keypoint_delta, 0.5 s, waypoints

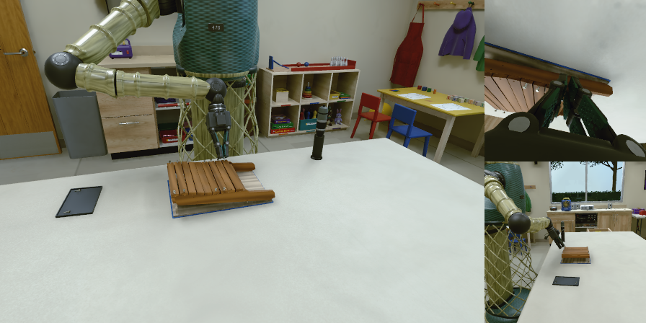R -62 442 947, 14 87 -48, 96 0 28, 6. Base. Camera 517, 1 45 89, 100 -2 0

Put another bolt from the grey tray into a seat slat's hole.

R499505500507501503495501499 B500500500
